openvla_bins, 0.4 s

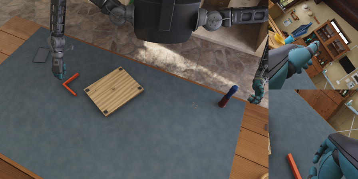R -442 -83 1298, 1 54 84, -10 84 -54, 3, tips 17 34 106, 18 60 108, 6 43 74, -10 40 66. L 605 15 1115, -97 15 -21, -25 -76 60, 0, tips 64 -96 80, 23 -80 105, 5 -84 111, -13 -79 106. Base. Camera 1172, 0 -54 -84

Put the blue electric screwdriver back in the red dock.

128 128 128 128 128 128 6 128 128 128 128 128 128 128 128 128 128 128 128 145 126 124 128 128 128 0 128 128 128 128 128 128 128 128 128 128 128 128 128 128 128
